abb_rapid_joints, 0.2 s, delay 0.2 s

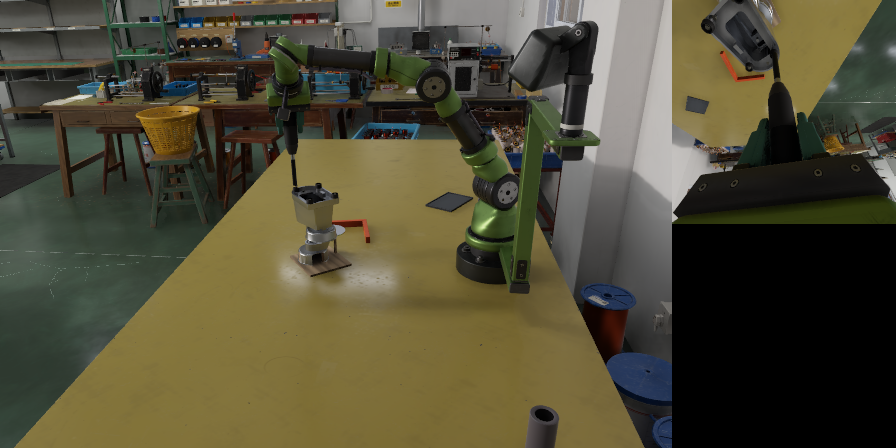R joints -28 29 -25 56 -58 111 42, 494 -5 361, 15 -55 -82, 96 28 -1, 37. Camera 173 1244 648, 16 -91 -39, -99 -16 -4
MoveAbsJ [-28.0,29.3,-25.3,55.7,-58.1,110.9,42.2], vmax, fine, tool0;
g_MoveTo 36.8;

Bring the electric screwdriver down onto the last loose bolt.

MoveAbsJ [-27.9,29.4,-25.5,55.1,-58.4,111.5,41.6], vmax, fine, tool0;
g_MoveTo 0.2;
